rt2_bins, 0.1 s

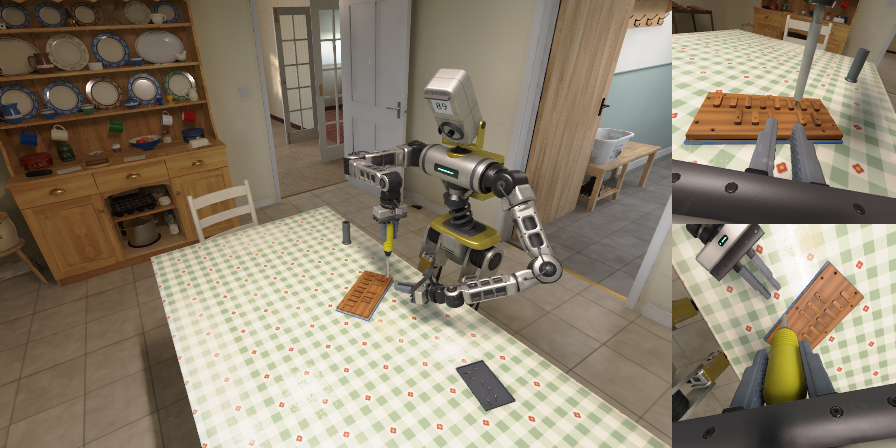R 399 22 277, 1 0 -100, 99 -14 1, 32. L 393 79 90, 32 -92 -23, -95 -31 -7, 16. Base. Camera 1138 885 936, -46 -76 -47, -84 54 -5

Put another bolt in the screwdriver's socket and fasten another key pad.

0 127 116 122 128 128 128 255 130 144 126 148 120 127 219 128 128 128
